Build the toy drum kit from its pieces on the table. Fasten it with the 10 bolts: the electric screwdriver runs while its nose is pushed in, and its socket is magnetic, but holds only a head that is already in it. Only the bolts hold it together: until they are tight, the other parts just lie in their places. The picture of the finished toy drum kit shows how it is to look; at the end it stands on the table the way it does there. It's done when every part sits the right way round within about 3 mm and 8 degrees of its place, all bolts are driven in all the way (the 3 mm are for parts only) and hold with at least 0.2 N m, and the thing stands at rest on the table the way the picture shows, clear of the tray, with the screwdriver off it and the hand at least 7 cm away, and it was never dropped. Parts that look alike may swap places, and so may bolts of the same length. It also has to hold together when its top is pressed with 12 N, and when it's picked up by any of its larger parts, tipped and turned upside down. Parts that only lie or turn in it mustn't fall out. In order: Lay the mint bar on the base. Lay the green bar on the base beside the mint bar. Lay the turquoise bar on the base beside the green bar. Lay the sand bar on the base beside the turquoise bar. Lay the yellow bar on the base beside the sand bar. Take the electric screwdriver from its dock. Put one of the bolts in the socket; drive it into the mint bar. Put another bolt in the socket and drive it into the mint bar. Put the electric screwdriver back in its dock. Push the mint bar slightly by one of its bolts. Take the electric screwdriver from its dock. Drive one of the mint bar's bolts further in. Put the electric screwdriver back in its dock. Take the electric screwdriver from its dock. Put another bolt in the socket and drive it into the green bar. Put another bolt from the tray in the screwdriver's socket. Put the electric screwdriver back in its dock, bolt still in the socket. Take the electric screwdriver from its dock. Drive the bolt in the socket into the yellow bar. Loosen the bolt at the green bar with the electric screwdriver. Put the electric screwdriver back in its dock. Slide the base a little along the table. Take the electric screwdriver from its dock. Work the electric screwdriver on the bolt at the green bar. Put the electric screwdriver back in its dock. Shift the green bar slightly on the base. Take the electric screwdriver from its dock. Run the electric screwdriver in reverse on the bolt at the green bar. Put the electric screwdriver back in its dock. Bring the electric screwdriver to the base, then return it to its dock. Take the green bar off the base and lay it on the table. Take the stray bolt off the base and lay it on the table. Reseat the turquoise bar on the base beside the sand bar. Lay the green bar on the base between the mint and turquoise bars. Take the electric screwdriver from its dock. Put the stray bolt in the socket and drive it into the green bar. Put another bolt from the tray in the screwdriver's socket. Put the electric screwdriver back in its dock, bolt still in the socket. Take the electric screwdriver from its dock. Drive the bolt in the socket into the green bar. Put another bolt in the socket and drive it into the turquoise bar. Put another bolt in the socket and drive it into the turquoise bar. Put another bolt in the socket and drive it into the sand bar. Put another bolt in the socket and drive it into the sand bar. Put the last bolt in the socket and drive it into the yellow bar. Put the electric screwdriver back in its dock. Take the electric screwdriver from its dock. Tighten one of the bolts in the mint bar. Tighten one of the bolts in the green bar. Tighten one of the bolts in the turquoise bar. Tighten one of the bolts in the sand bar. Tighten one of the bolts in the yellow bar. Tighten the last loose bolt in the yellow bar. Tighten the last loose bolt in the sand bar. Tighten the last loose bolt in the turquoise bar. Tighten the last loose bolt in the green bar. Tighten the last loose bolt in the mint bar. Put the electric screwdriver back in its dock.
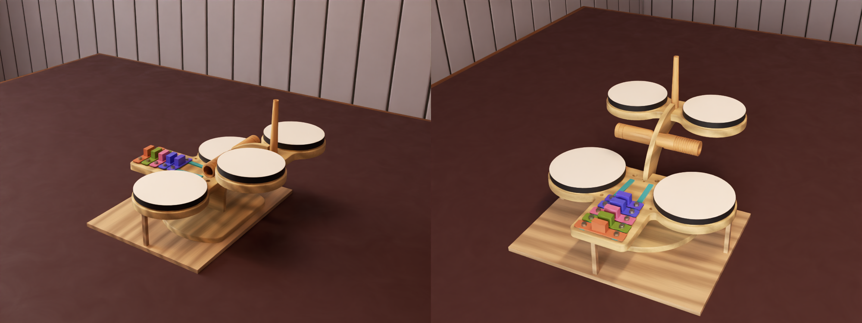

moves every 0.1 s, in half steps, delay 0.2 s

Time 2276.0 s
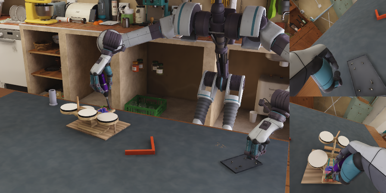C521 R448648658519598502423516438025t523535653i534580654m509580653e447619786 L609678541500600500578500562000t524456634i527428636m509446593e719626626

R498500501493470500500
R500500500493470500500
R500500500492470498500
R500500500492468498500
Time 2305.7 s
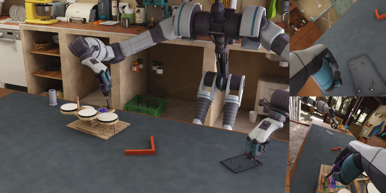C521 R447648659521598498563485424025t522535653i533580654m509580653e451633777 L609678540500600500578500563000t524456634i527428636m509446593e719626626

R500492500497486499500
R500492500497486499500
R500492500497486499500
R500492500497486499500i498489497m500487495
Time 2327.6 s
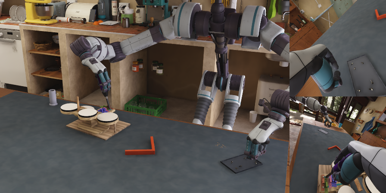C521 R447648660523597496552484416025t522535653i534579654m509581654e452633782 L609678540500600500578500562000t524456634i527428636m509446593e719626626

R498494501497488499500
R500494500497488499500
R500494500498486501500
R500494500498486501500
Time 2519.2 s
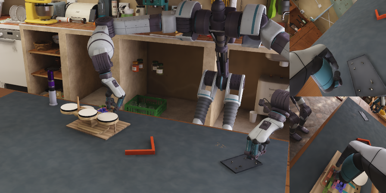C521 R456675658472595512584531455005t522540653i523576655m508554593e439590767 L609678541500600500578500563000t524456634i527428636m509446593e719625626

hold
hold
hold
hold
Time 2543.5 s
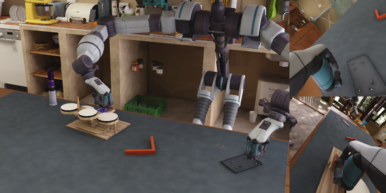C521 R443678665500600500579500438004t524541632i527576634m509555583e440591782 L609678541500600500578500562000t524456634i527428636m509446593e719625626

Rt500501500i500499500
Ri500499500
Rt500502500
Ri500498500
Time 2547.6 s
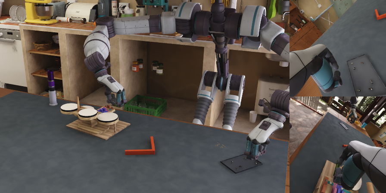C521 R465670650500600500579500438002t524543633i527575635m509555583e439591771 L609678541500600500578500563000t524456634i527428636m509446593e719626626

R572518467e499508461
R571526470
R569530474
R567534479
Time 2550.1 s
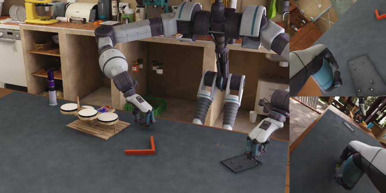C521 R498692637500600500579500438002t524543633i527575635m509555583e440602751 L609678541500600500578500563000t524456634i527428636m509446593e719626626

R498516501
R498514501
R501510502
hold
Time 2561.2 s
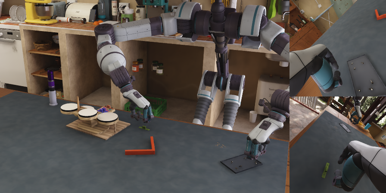C521 R494683632500600500579500438016t524533636i525585641m509554593e440599749 L609678541500600500578500562000t524456634i527428636m509446593e719626626

Rt498462508i499532504
Ri500515499
Rt498491499i500506499
Rt499496499
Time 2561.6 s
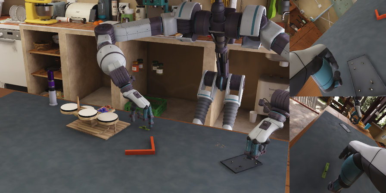C521 R494683632500600500579500438077t523493653i522626654m509554593e440599749 L609678541500600500578500562000t524456634i527428636m509446593e719626626

Rt499498499
hold
R500498500t500501500i500498500
R501488502t500505501i500495501
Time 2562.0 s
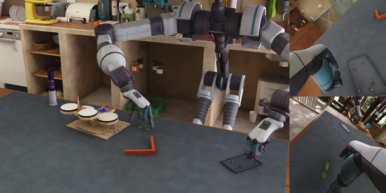C521 R494683632500600500579500438084t522487652i522627653m509554593e440599749 L609678541500600500578500562000t524456634i527428636m509446593e719626626

R501474502t500508502i500493501
R500450500t499510501i499494499
R498430501t499511500i499495498
R490422506502502499500t500511500i500496498
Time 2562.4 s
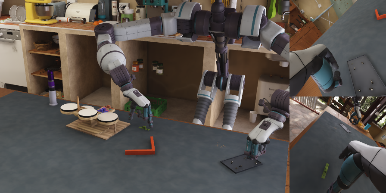C521 R494679632500600500579500438072t522493653i522616657m509554593e440597750 L609678541500600500578500562000t524456634i527428636m509446593e719626626

R480428513502504499500t500511500i500495499e494468525
R460444523500508500500t500511500i500493500
R443462533500510500500t500511500i500491500
R427482545502514499500t500510500i500490500
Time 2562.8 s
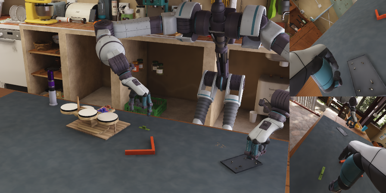C521 R491664634500600500577500437055t521507653i521610654m509554593e439591755 L609678541500600500578500562000t524456634i527428636m509446593e719626626

R419494548502516499500t500510500i500489500
R417502549500516500500t500509500i500489500e501486570
R421506547500514500500t500509500i501489500
R432508542500512500500t500509500i501489500
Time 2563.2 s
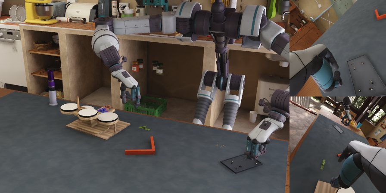C521 R476660643500600500570500429035t521520653i521597655m509554593e439589770 L609678541500600500578500562000t524456634i527428636m509446593e719626626

R443512538502508499500t500509500i501489500
R455516530t500510500i501489500
R462518526501502502500t500510500i501489500
R469518522t500510500i500495500
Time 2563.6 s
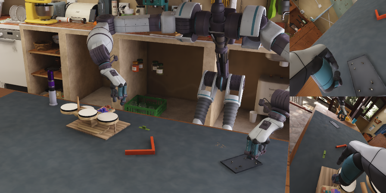C521 R462663652501600500565499424015t521532653i523581655m509554593e440588780 L609678541500600500578500562000t524456634i527428636m509446593e719626626

R470516521t500504500i500496500
R474514519i500499500
R476516518t500504499i501494499m500500499
R481512512t501509497i502490497m500500496
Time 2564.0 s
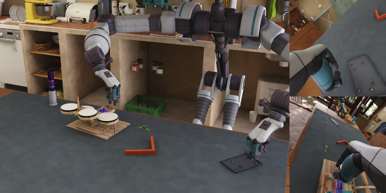C521 R455666657500600500564500424004t521540654i524574655m509554593e440588783 L609678541500600500578500562000t524456634i527428636m509446593e719626626

R486508508t500501500i500501500m500500501
Rm500500502
hold
hold
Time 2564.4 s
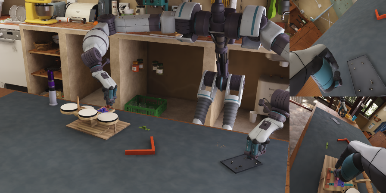C521 R452668659500600500564500424000t522545652i525570654m509554592e440589785 L609678541500600500578500562000t524456634i527428636m509446593e719626626

hold
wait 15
R500502500
R501504502
R499508503e500494500
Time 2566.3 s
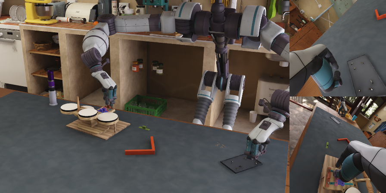C521 R452668659500600500564500424002t521542653i524574655m509554593e440589785 L609678541500600500578500562000t524456634i527428636m509446593e719626626

R499512503500502500500
R498512501
R499516503
R498510501
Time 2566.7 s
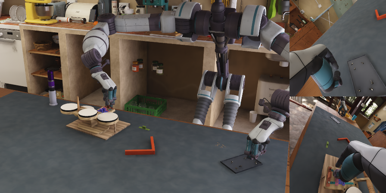C521 R452670659500600501564500423002t521542653i524574655m509554593e440588785 L609678541500600500578500563000t524456634i527428636m509446593e719626626

R500508500
R503508501
R503510501
R501510502
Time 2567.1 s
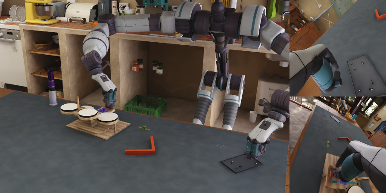C521 R452672659500600500564500423002t521542653i524574655m509554593e440589784 L609678541500600500578500563000t524456634i527428636m509446593e719626626

R498508501
hold
R500502500
hold
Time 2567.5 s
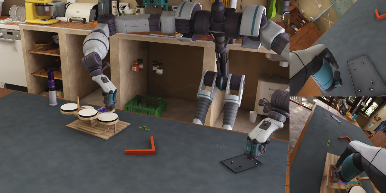C521 R452674659500600500564500423001t521542653i524574655m509554593e440589784 L609678541500600500578500563000t524456634i527428636m509446593e719626626

hold
hold
hold
hold
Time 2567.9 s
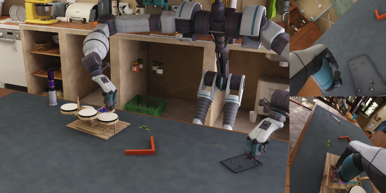C521 R452674659500600500564500423001t521542653i524574655m509554593e440589784 L609678541500600500578500562000t524456634i527428636m509446593e719626626

hold
hold
hold
hold
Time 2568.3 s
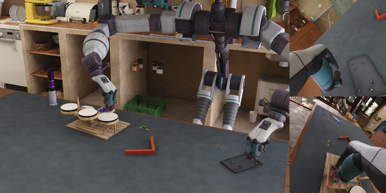C521 R452674659500600500564500423002t521542653i524574655m509554593e440589784 L609678541500600500578500563000t524456634i527428636m509446593e719626626

hold
hold
hold
hold
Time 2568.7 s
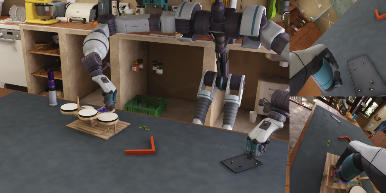C521 R452674659500600500564500423002t521542653i524574655m509554593e440589784 L609678541500600500578500563000t524456634i527428636m509446593e719626626

hold
hold
hold
hold
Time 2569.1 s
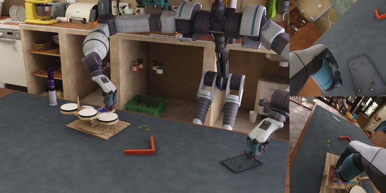C521 R452674659500600500564500423002t521542653i524574655m509554593e440589784 L609678541500600500578500562000t524456634i527428636m509446593e719626626

hold
hold
hold
hold
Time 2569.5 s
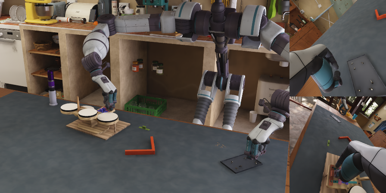C521 R452674659500600500564500423002t521542653i524574655m509554593e440589784 L609678541500600500578500562000t524456634i527428636m509446593e719626626

hold
hold
hold
hold
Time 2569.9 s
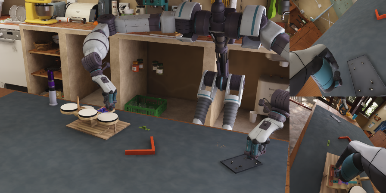C521 R452674659500600500564500423002t521542653i524574655m509554593e440589784 L609678541500600500578500562000t524456634i527428636m509446593e719626626

hold
hold
hold
hold
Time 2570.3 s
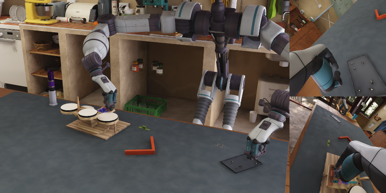C521 R452674659500600500564500423002t521542653i524574655m509554593e440589784 L609678541500600500578500562000t524456634i527428636m509446593e719626626

hold
hold
hold
hold
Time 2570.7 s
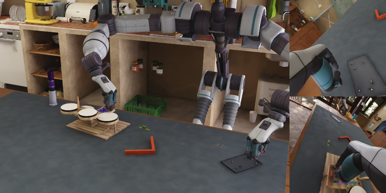C521 R452674659500600500564500423002t521542653i524574655m509554593e440589784 L609678541500600500578500562000t524456634i527428636m509446593e719626626

hold
hold
hold
hold
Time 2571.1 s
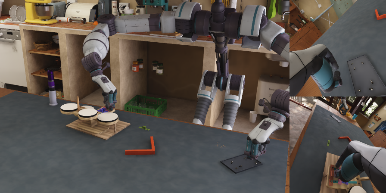C521 R452674659500600500564500423002t521542653i524574655m509554593e440589784 L609678541500600500578500562000t524456634i527428636m509446593e719626626

hold
hold
hold
hold
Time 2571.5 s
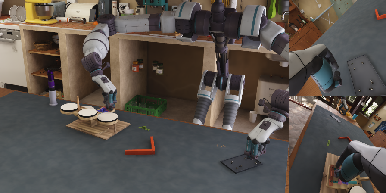C521 R452674659500600500564500423001t521542653i524574655m509554593e440589784 L609678541500600500578500562000t524456634i527428636m509446593e719626626

hold
hold
hold
hold
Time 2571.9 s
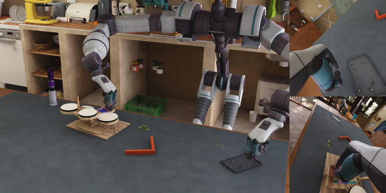C521 R452674659500600500564500423002t521542653i524574655m509554593e440589784 L609678541500600500578500563000t524456634i527428636m509446593e719626626

hold
hold
hold
R501498497500494500500
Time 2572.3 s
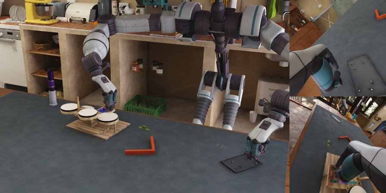C521 R452674659500600500564500423002t521542653i524574655m509554593e440589784 L609678541500600500578500563000t524456634i527428636m509446593e719626626

R501496497500490500500
R501498497500492500500
hold
hold
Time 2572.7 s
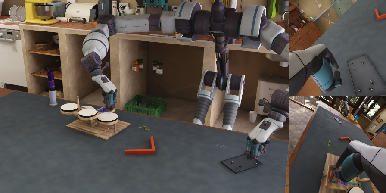C521 R452673659500600500567500426002t521542653i524574655m509554593e440589783 L609678541500600500578500562000t524456634i527428636m509446593e719626626

R500500500
hold
hold
hold
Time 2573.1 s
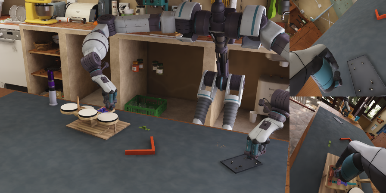C521 R452673659500600500568500426002t521542653i524574655m509554593e440589783 L609678541500600500578500563000t524456634i527428636m509446593e719626626

hold
hold
hold
hold
